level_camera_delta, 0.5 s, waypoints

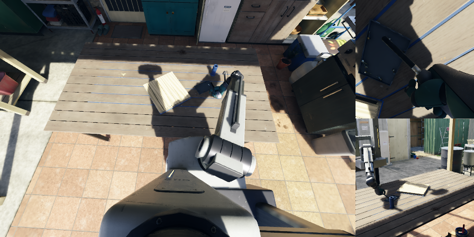R 254 828 536, -94 28 -22, 29 95 -5, 0, tips 35 65 102, 18 32 74, 5 29 74, -8 26 68, -19 27 70. Base. Camera 884, 0 93 36, 100 0 0

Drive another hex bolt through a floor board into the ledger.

R490503508488513512500t499501499i501500500m500500500r500502483l501500478 B500500500
